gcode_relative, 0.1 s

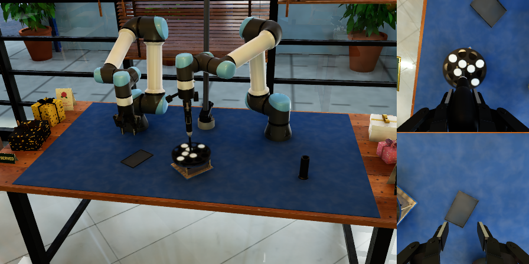R 434 -305 950, 1 0 -100, 0 -100 0, 52. L 433 -2 1041, 4 2 -100, -97 -26 -4, 34. Camera 2000 385 1867, -85 -19 -49, -19 98 -4

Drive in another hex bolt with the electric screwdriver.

T2 G91 G1 X0.2 Y-0.4 Z-0.7 A0.0 B0.0 C0.0 S24.0
